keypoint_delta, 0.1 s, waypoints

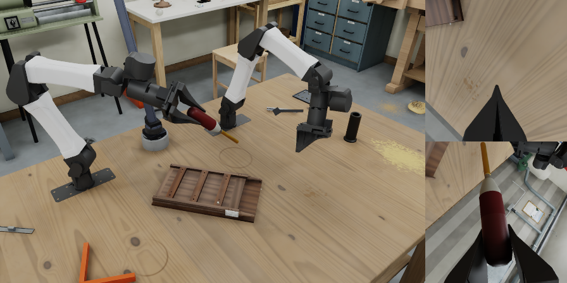R -45 506 840, 93 29 -22, 36 -63 69, 35. L 271 705 953, -12 90 -41, 49 41 77, 0. Camera 782, -1 58 82, 100 2 0

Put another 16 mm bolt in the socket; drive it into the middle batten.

R500500500502497504498503497 L538495542516506512521508508
